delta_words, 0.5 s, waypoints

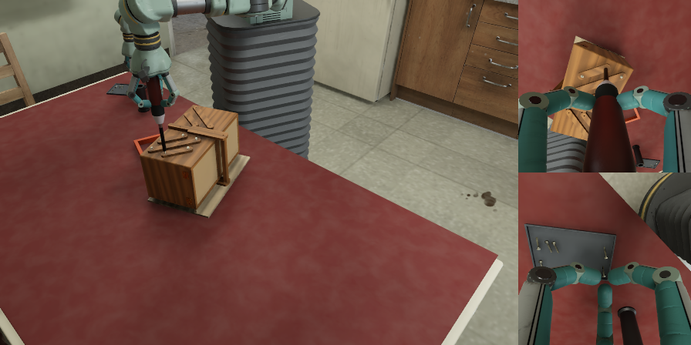R -521 760 1675, 0 100 0, 84 0 -53, 11, tips 0 -14 133, 12 7 133, -12 7 133. L -257 509 944, 0 100 -1, -85 -1 -52, 26, tips 0 23 132, 18 -9 132, -17 -8 132. Base. Camera 835, 0 61 79, 100 1 0

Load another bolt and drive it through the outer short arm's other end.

R right 0 open 1t500500500i500500500m500500500 L right 1 down 1 close 15t500484489i482511486m517511487 B500500500
